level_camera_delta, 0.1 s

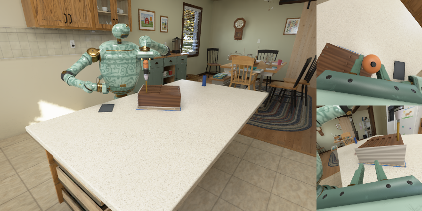R -309 355 1323, 93 14 35, 36 0 -93, 31. L -84 191 1233, 5 85 -53, -100 0 -9, 35. Base. Camera 1240, 0 35 94, 100 0 0

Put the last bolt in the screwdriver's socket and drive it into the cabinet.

R500500500 L500504499500500500465 B500500500
